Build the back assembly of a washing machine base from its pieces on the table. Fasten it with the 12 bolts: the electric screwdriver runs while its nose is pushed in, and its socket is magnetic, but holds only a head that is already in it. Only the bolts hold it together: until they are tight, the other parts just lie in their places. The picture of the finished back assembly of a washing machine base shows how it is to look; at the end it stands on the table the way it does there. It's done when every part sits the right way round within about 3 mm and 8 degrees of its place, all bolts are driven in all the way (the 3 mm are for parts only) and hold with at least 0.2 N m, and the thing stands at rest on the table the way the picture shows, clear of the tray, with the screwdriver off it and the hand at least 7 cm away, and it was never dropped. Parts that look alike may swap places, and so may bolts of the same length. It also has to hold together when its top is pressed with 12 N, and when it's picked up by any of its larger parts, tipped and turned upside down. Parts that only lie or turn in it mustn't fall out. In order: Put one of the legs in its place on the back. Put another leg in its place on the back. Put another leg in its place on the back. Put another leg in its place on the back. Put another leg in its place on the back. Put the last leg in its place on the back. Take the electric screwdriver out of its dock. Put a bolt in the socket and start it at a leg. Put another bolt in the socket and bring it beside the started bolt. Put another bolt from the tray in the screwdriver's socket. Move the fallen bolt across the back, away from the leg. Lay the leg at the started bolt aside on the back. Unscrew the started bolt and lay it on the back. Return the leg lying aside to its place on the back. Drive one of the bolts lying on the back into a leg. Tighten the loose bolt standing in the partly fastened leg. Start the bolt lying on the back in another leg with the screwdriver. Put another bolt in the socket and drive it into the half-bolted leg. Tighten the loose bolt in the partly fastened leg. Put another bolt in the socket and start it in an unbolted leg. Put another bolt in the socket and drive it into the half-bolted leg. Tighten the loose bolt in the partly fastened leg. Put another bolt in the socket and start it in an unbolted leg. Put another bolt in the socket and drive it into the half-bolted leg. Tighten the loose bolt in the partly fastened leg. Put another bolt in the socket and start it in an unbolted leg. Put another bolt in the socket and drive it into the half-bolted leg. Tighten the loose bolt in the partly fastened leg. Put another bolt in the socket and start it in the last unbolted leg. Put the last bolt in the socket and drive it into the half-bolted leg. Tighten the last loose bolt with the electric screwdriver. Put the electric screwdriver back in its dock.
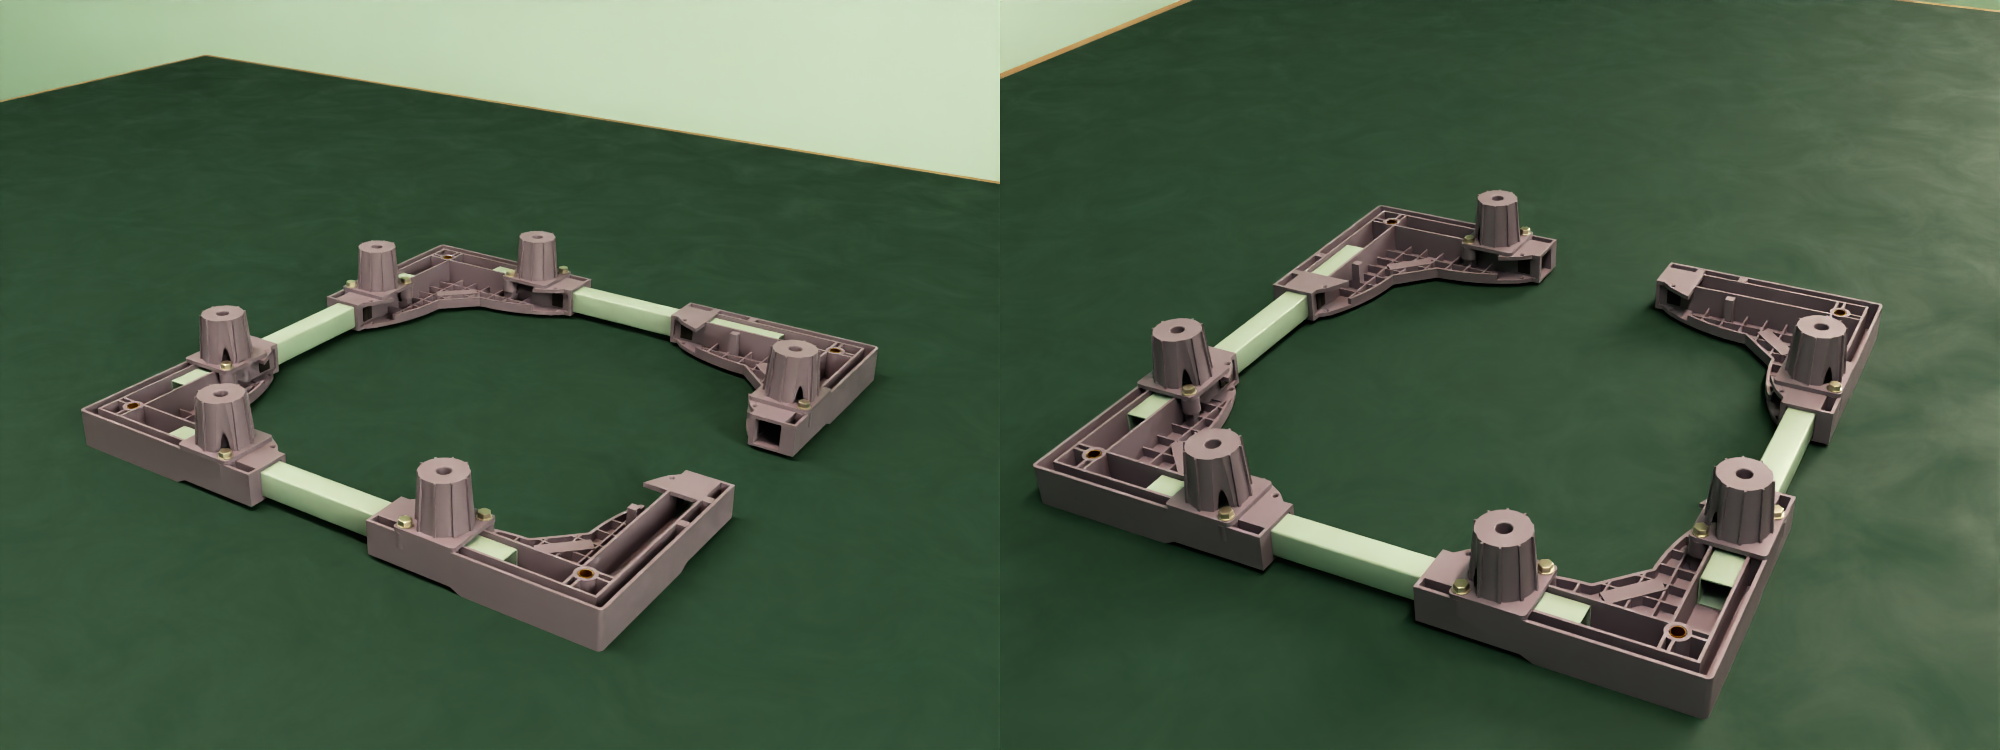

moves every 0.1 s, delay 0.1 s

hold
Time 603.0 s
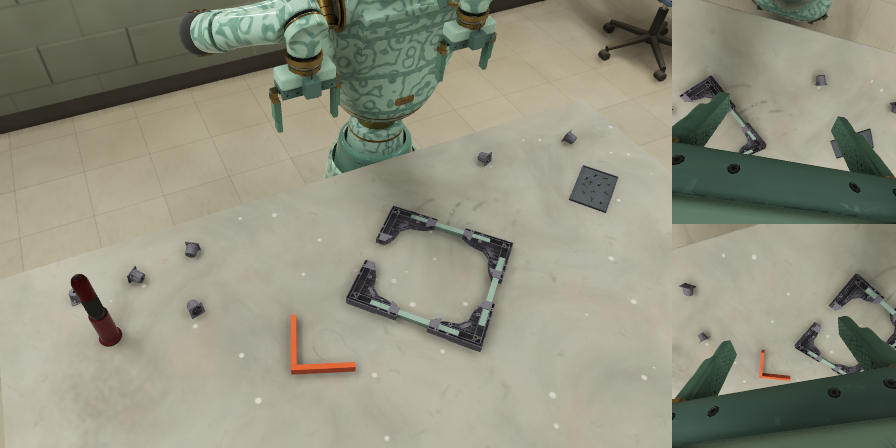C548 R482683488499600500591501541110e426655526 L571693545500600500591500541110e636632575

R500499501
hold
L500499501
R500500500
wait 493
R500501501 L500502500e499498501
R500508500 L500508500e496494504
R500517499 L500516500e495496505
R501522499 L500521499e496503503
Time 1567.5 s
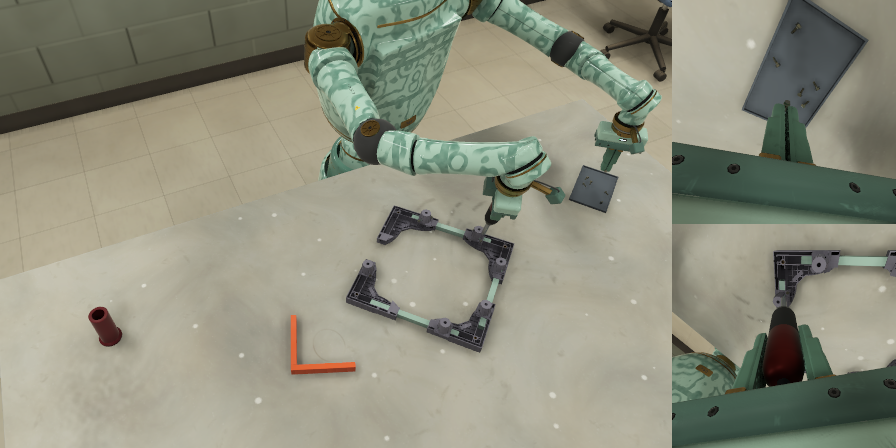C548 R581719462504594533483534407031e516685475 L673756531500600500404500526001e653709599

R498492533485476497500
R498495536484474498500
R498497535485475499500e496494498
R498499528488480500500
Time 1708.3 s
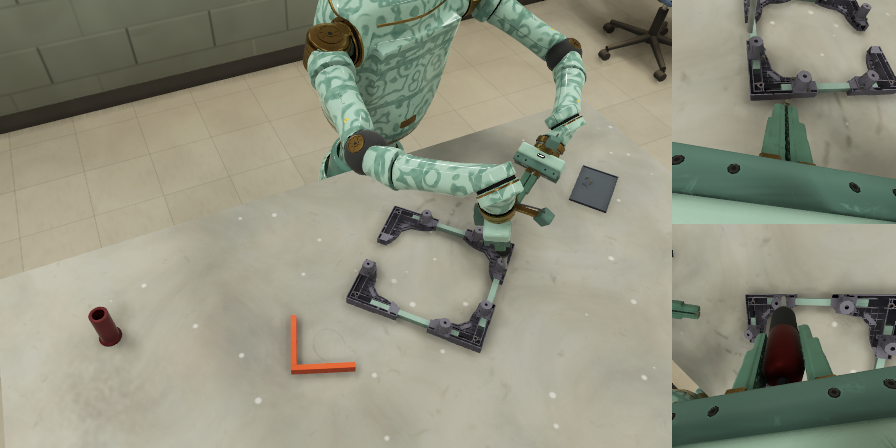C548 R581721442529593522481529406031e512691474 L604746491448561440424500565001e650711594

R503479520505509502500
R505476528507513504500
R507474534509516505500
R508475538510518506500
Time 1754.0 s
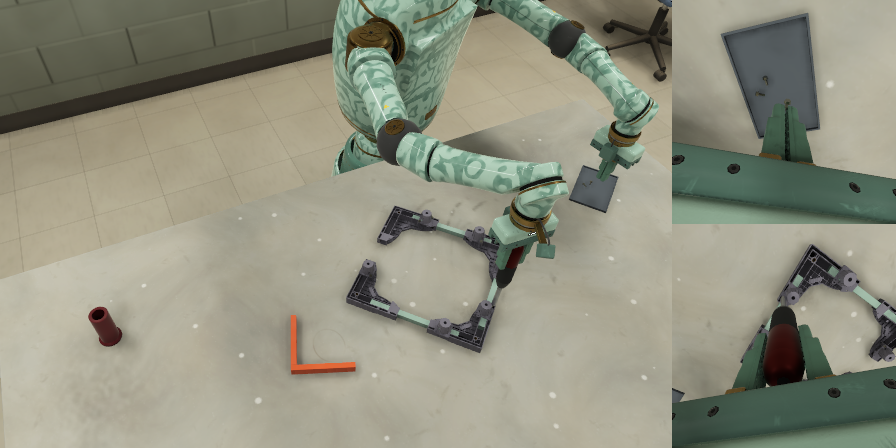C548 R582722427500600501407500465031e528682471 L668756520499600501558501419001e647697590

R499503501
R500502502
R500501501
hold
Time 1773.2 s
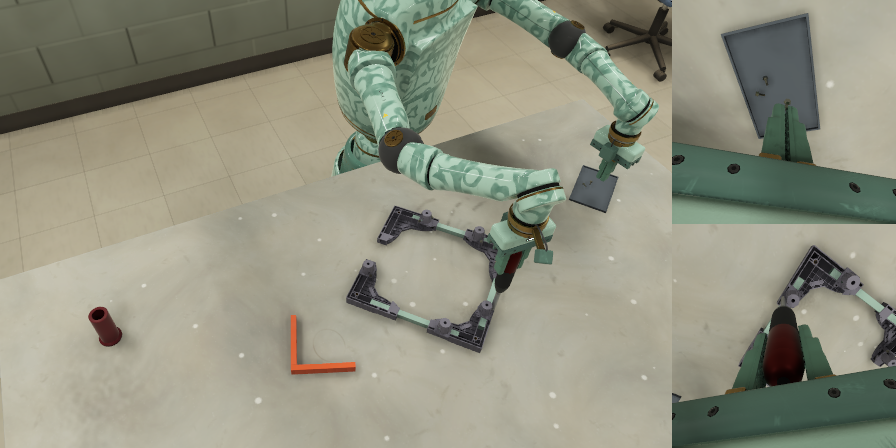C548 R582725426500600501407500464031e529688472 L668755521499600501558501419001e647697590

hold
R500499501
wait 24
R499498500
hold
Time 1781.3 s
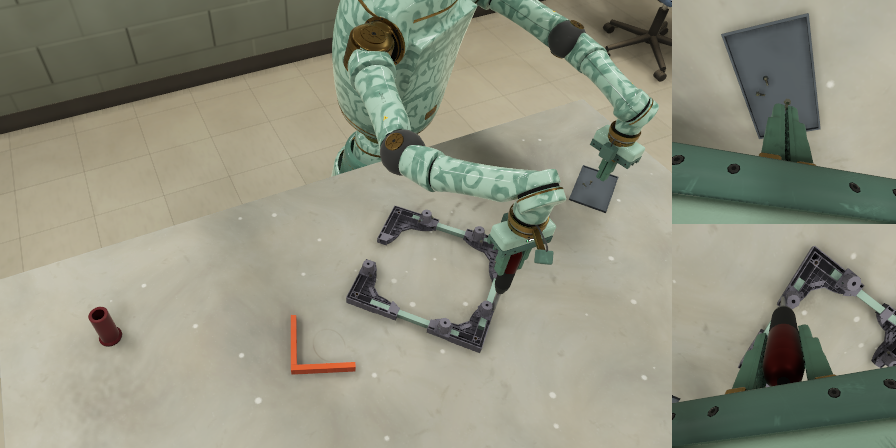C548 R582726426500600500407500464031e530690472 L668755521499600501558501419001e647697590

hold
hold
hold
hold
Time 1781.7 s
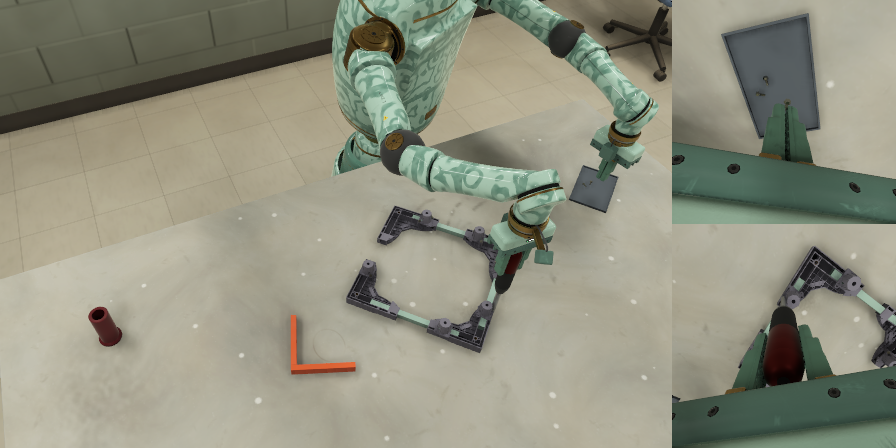C548 R582726426500600500407500464031e530690472 L668755521499600501558501419001e647697590

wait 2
R500500500
R500498500
R500499501
hold
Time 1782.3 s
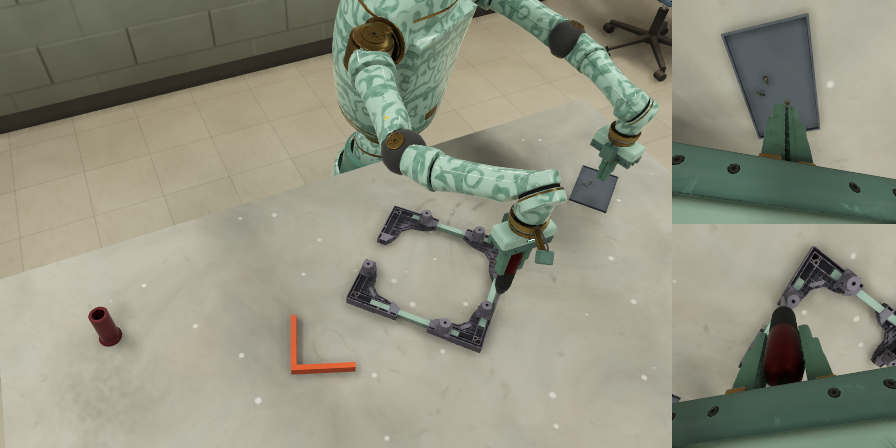C548 R582725426500600501407500464031e531689472 L668756520499600501558501419001e647697590

hold
hold
hold
hold
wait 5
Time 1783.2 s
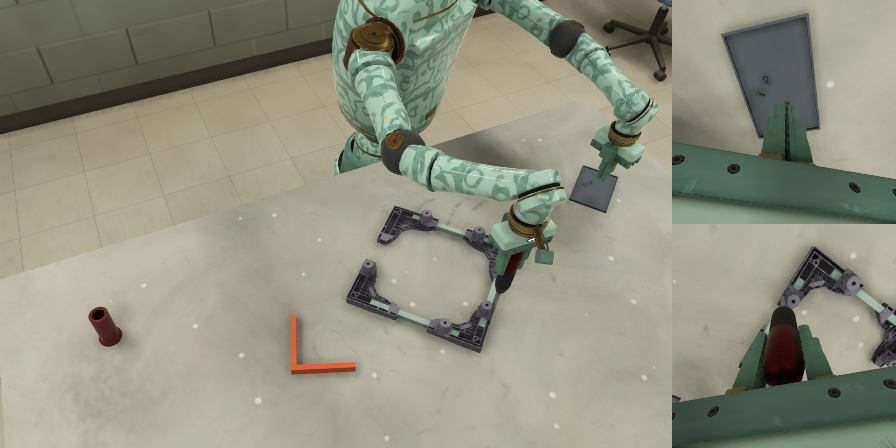C548 R582725426500600500407500464031e530689472 L668755521499600501558501419001e647697590

hold
hold
hold
hold
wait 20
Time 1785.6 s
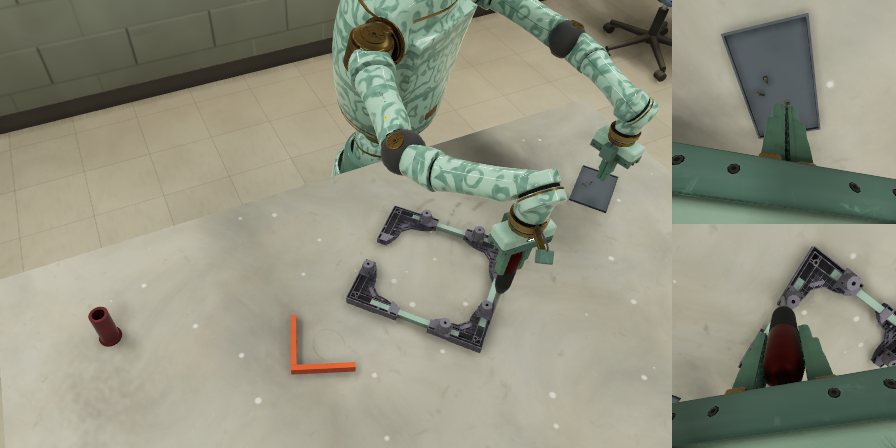C548 R582725426500600500407500464031e530689472 L668755521499600501558501419001e647697590

hold
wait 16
L499499500499496500500
R500500500 L497498501498491501500
R501500502498500501500 L495498501497484503500
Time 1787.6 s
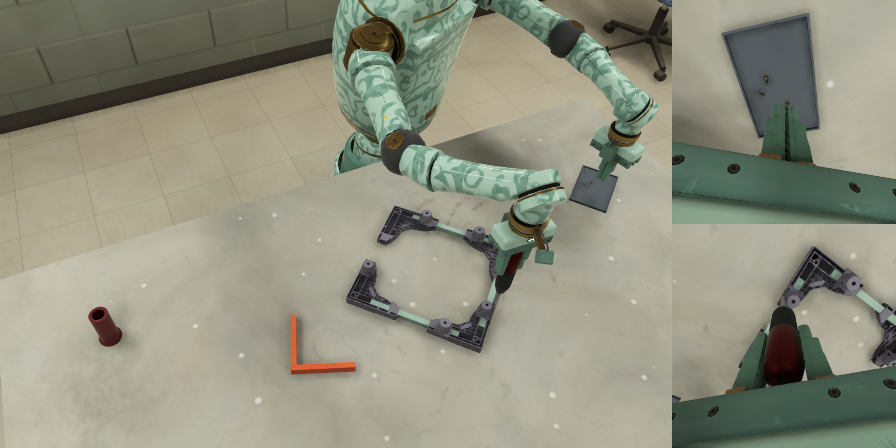C548 R582725426500600500407500464031e530689472 L668755520499600500560501420001e647697590

R504500506495500504500 L493497501495475505500
R508501510492500506500 L491496502494467507500e516501519
R510501512491500507500 L490494502494462509500
R511501513490500508500 L489493502494460510500
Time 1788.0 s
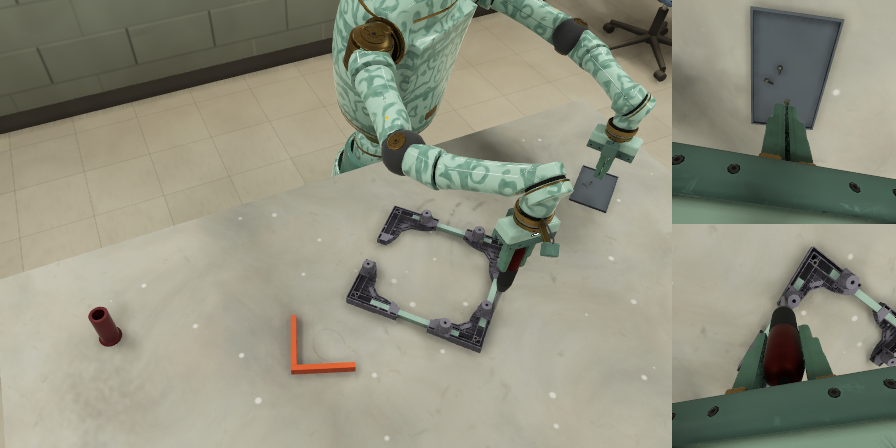C548 R584726429494600494407492464031e531690472 L666754521494600492585501447001e652698597

R511502513490500508500 L489494502494459512500
R510502514489500508500 L489494502495459514500
R510502513489500507500 L489493502496460515500
R509502511491500507500e510495502 L488493502497460517500
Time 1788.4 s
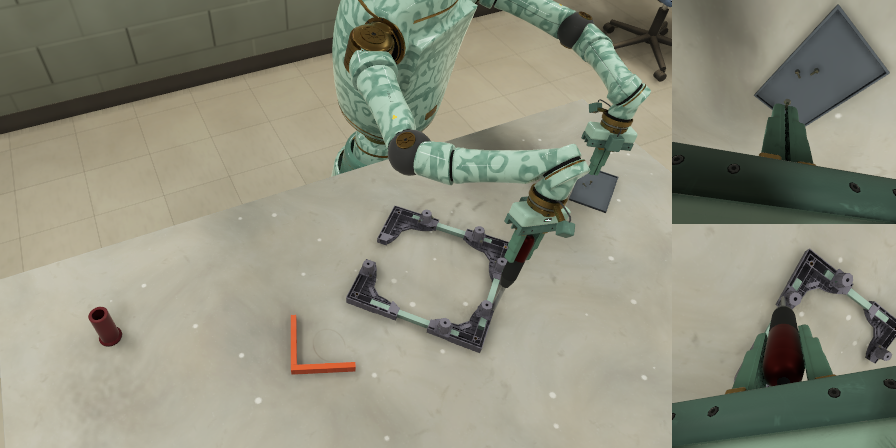C548 R589727434481596478409475467031e534690473 L662752522487597478599515505001e658699606

R507501509493500505500 L489494503498461518500
R504500506495500503500 L489495503499462520500
R502498504 L489494503499462521500
R501497502499500501500 L489493502500462522500
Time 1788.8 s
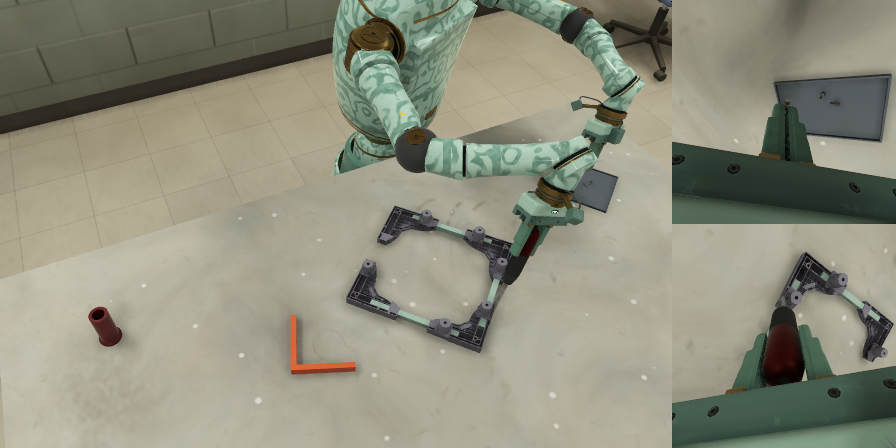C548 R592728438473591468412464470031e538689474 L657749523479591464572539558001e662701615

R501496502 L489493502501463523500
R500494502500500500500e499493499 L489494503502465525500
R499491501 L489493503502466526500e504501518
R498486499502500498500e496487498 L489492503503466527500
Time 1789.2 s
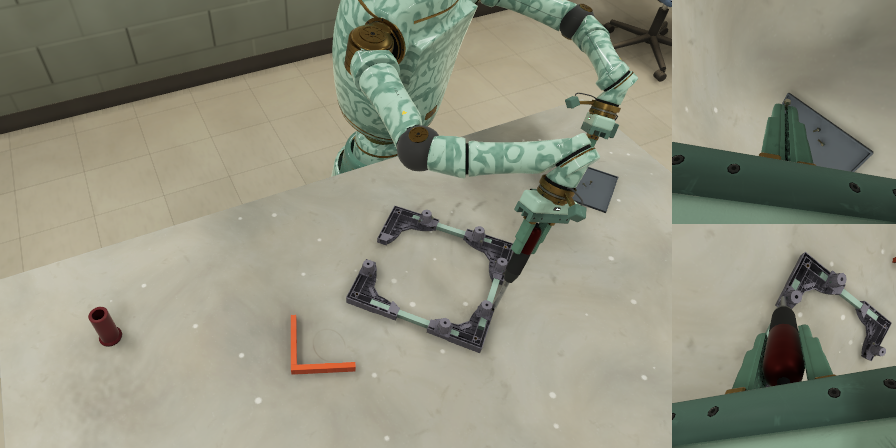C548 R593727439473591468412463470031e538688474 L653747524472583452513553584001e664702623

R497481498504500497500 L489492503503467528500
R497482498503500497500 L489494503504469529500
R499486499 L489493503505470530500
R502488505502499499500 L489493502505473529500
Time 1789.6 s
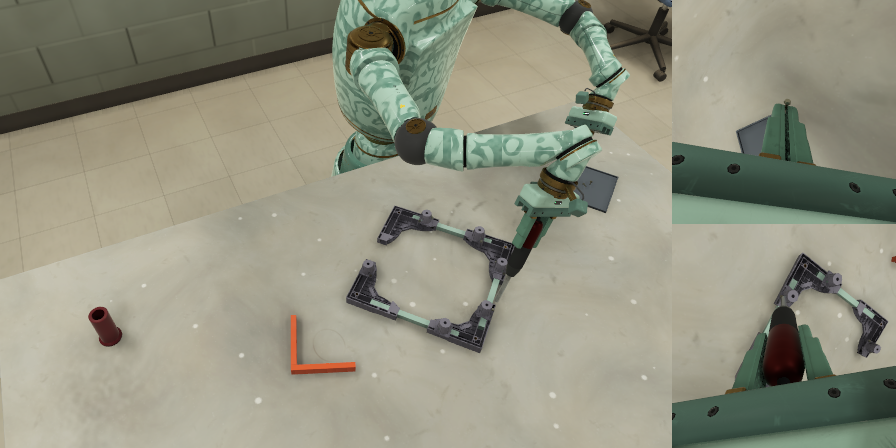C548 R592721438476593472411468469031e537683473 L647744525467573440451541577001e665703630

R505486511504497499500 L489495500504476527500
R509483518506496498500e501481501 L489498496504481523500
R513482525508495496500 L488501490503487517500
R516482529510494495500 L488505486502493509500
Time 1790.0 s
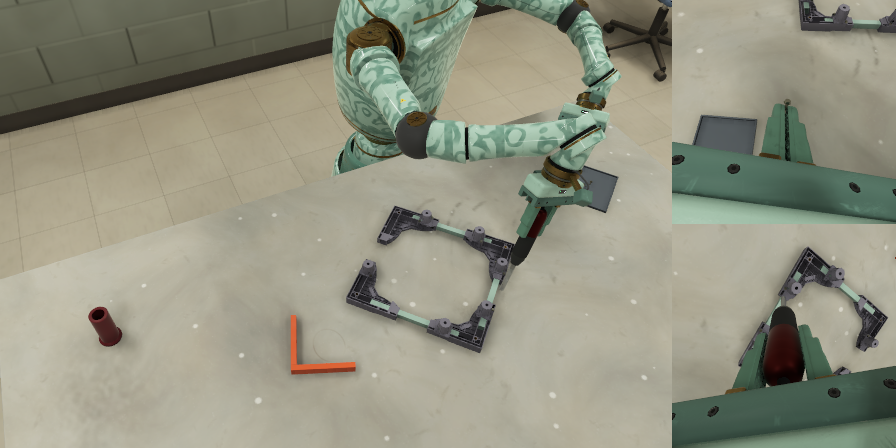C548 R594716442479595476411471464031e537678473 L642742525463563432416508554001e665705634

R517482530511493495500 L489507484500497503500
R516483531511492495500 L491506486
R515486531511492494500 L494504490
R516488530510493494500 L497502495
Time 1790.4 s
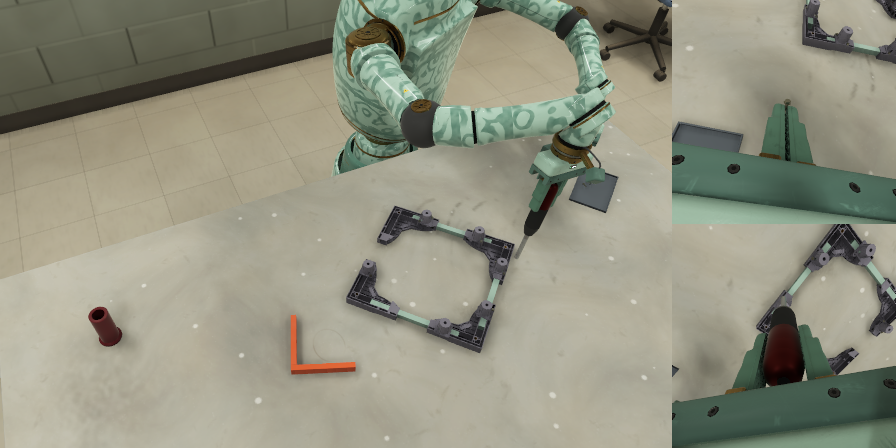C548 R601708455488599490414485451031e539672474 L638745518462560430412500548001e664708628

R518488530510493494500
R518488531510493493500
R517489531510493493500
R516490531510492493500
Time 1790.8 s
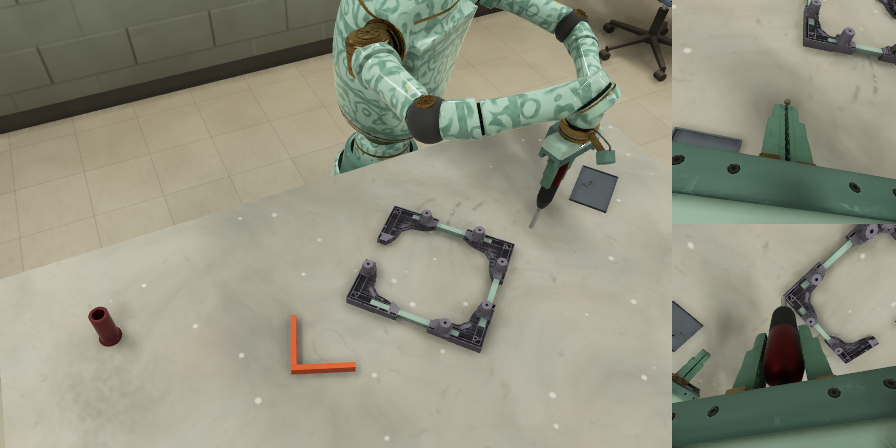C548 R609704468498600505419501441031e542671475 L637746517462560430412500548001e663708627

R516490531510492492500
R517491530509493492500
R517492530509493492500
R518493532509493491500
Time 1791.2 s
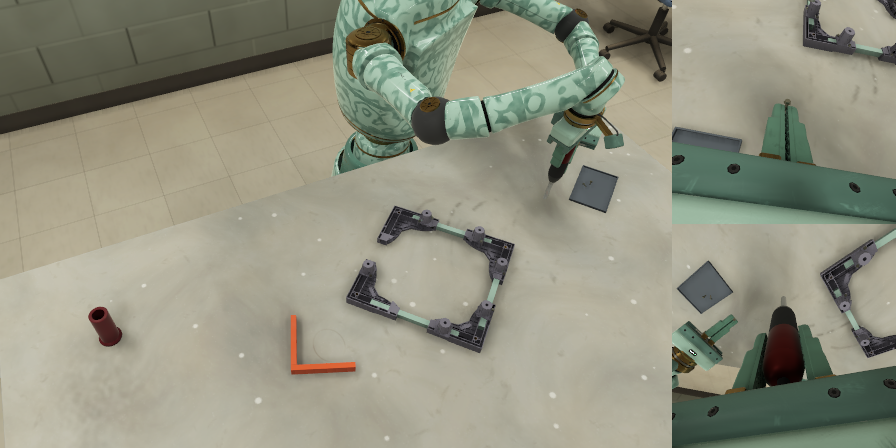C548 R616700481508598520428519433031e545673476 L637746517462560430412500548001e663708627

R517494531509493491500
R515498528507494492500
R512502524506496494500
R509507520504497496500e506518504
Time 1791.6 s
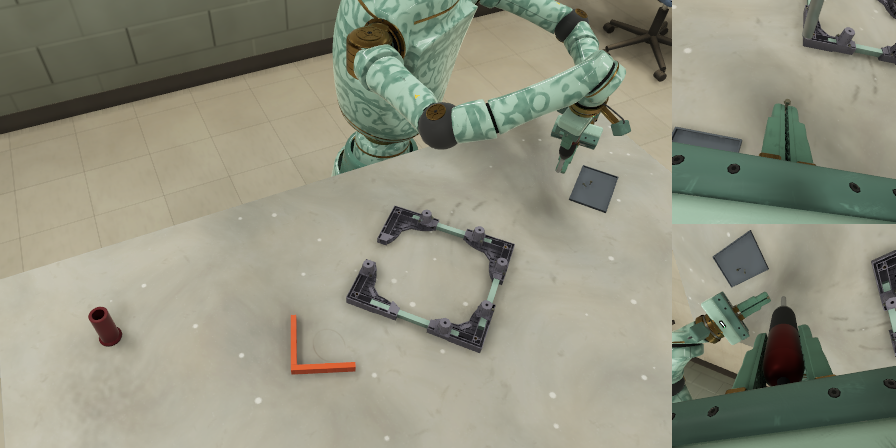C548 R624699494517593533439536430031e549678478 L637746517462560430412500548001e663708627

R506510514502498497500
R503510508
R501508505
R500504503501500500500
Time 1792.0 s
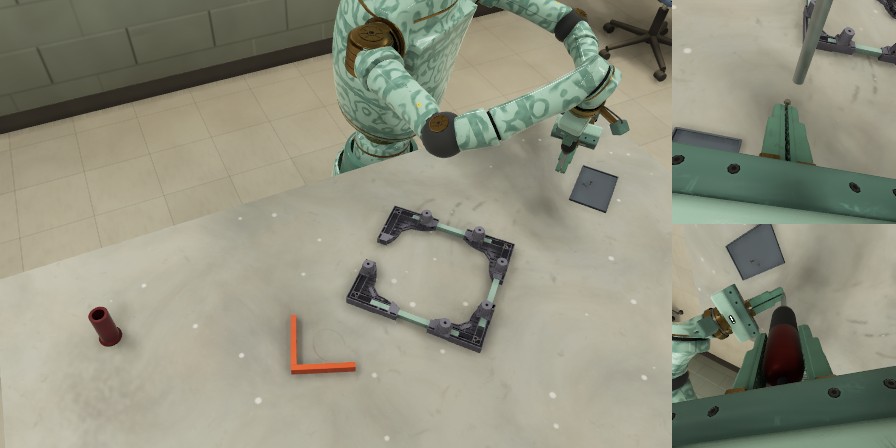C548 R627703500520591537442541430031e551684479 L637746517462560430412500548001e663708627

hold
hold
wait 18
R500499500
R501500500
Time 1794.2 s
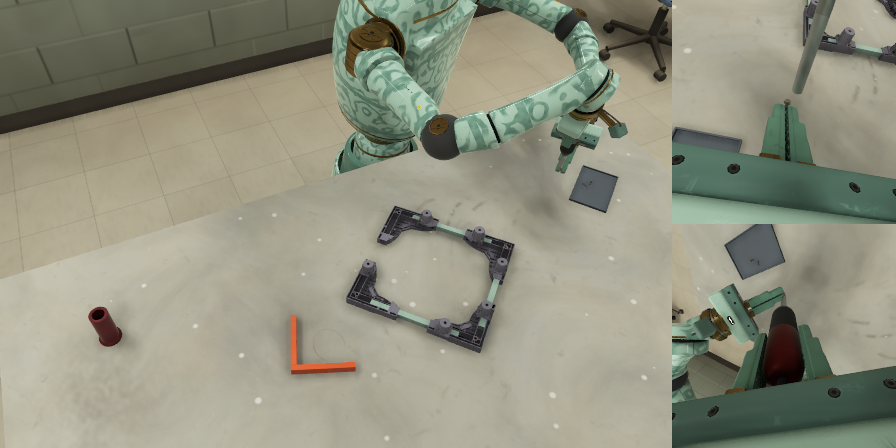C548 R627704501520590538442542430031e551685479 L637746517462560430412500548001e663708627

R502501500
R502502500
R502502501
R501502502
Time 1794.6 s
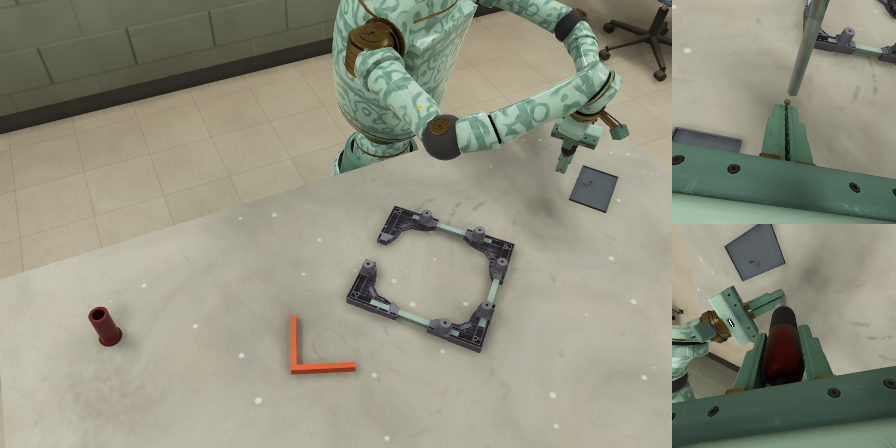C548 R628706501520590538442542430031e552686479 L637746517462560430412500548001e663708627

R500501502
R500500501
R500500501
R500501501
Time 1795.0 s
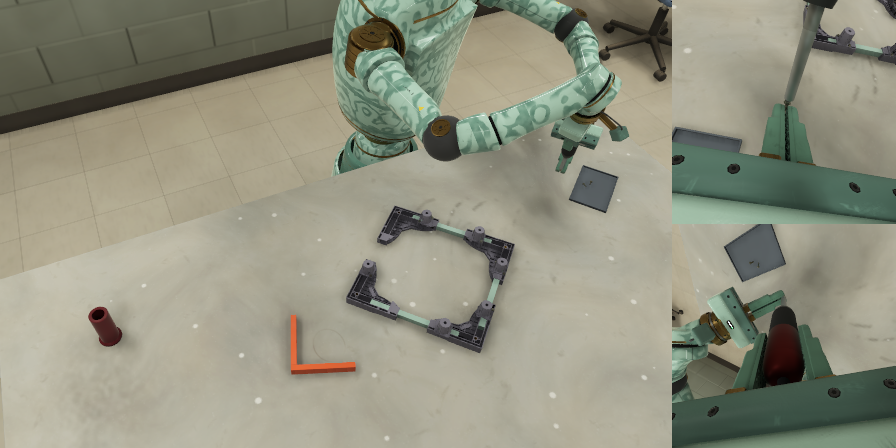C548 R629707501520590538442542430031e552687480 L637746517462560430412500548001e663708627

hold
R500499502
R499498502
R498498501
